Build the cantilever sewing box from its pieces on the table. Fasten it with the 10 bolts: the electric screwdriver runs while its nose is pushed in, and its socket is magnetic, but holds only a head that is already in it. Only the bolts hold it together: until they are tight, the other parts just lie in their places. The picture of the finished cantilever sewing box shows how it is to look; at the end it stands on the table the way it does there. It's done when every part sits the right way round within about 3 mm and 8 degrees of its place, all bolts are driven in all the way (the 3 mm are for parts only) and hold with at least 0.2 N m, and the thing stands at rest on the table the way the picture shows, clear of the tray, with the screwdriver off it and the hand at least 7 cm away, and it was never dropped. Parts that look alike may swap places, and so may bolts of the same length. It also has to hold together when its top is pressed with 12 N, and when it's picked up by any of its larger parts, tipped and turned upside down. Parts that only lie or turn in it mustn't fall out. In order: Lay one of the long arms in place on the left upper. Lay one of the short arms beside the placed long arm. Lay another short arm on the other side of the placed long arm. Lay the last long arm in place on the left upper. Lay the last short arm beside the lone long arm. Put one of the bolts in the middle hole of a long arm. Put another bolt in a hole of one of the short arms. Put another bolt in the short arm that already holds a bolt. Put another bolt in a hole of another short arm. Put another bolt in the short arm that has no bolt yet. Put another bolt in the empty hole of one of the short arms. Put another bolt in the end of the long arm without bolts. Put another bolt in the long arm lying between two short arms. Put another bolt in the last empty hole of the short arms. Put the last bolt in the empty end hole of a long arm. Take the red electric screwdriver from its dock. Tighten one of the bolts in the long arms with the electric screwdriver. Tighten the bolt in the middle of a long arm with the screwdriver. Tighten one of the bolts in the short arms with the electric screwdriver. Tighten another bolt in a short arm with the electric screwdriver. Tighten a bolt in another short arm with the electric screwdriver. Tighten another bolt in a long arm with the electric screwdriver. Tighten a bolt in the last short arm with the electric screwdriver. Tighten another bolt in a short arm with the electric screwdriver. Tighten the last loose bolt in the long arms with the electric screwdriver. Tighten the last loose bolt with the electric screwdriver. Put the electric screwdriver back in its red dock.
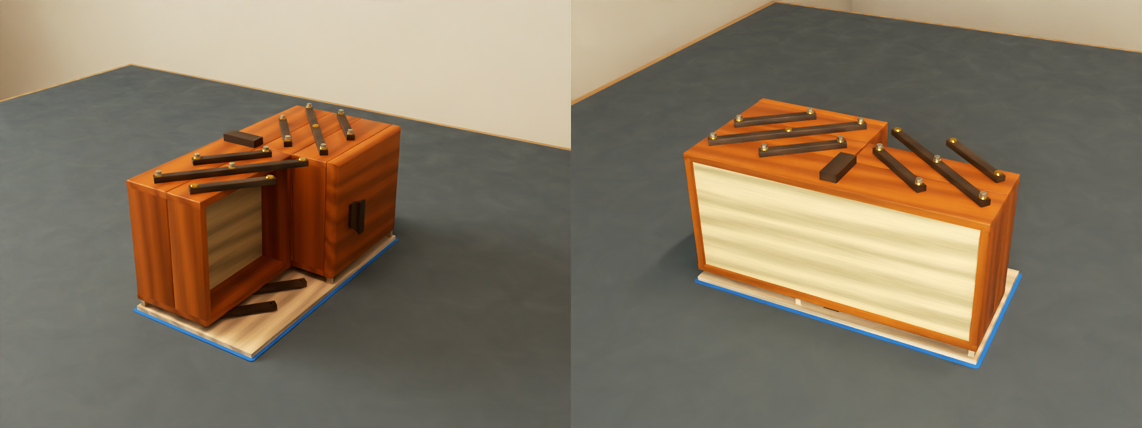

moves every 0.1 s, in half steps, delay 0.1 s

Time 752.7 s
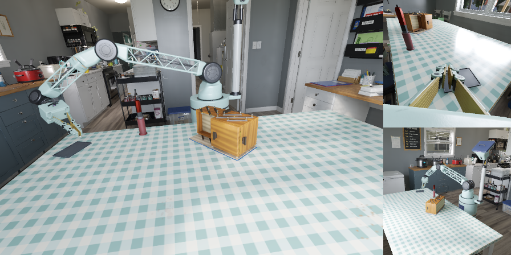C523 R350586468573549453444505417006e385483536

R564462503518506510500
R569464502519506511500
R577462503519506511500
R580462505519506511500
